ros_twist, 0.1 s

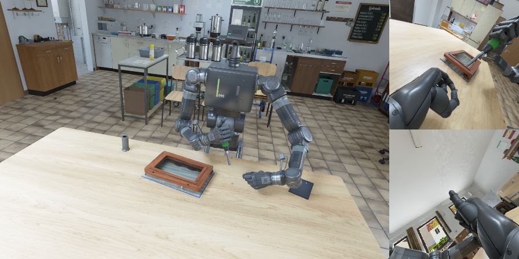R 334 67 280, -39 87 30, 83 19 53, 0, tips 65 95 79, 22 43 72, 6 38 69, -11 36 68, -27 37 70. L 401 164 64, -65 -60 -46, -68 74 0, 0, tips 18 -41 105, 19 -54 107, 7 -45 63, -10 -43 56, -22 -42 50. Base. Camera 1392 79 779, -87 -17 -45, -23 97 7

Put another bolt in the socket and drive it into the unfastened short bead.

right_twist: {linear: {x: -0.001, y: 0.031, z: -0.033}, angular: {x: 0.02, y: -0.03, z: 0.05}}
right_gripper: {position: 0.000}
right_thumb: {thumb_x: 0.000, thumb_y: 0.000, thumb_z: 0.000}
right_index: {index_x: 0.000, index_y: 0.000, index_z: 0.000}
right_middle: {middle_x: 0.000, middle_y: 0.000, middle_z: 0.000}
right_ring: {ring_x: 0.000, ring_y: 0.000, ring_z: 0.000}
right_little: {little_x: 0.000, little_y: 0.000, little_z: 0.000}
left_twist: {linear: {x: 0.024, y: -0.139, z: 0.020}, angular: {x: -0.29, y: 0.27, z: 0.30}}
left_gripper: {position: 0.000}
left_thumb: {thumb_x: 0.000, thumb_y: 0.000, thumb_z: 0.000}
left_index: {index_x: 0.000, index_y: 0.000, index_z: 0.000}
left_middle: {middle_x: 0.000, middle_y: 0.000, middle_z: 0.000}
left_ring: {ring_x: 0.000, ring_y: 0.000, ring_z: 0.000}
left_little: {little_x: 0.000, little_y: 0.000, little_z: 0.000}
cmd_vel: {linear: {x: 0.000, y: 0.000}, angular: {z: 0.00}}
